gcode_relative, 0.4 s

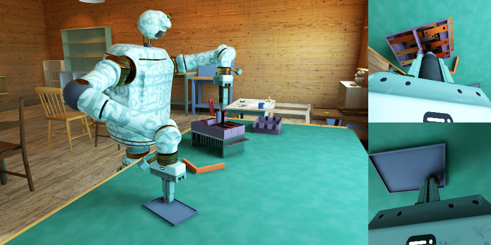R 428 -460 16, 0 0 -100, -96 27 0, 4. L 445 68 248, 0 0 -100, 60 -80 0, 37. Base. Camera 800 -1144 445, -41 88 -23, 91 41 -1

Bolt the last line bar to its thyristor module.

T1 G91 G1 X0.0 Y0.0 Z0.0 A0.0 B0.0 C0.0 S0.0
T2 G91 G1 X0.0 Y0.0 Z0.0 A0.0 B0.0 C0.0 S26.9
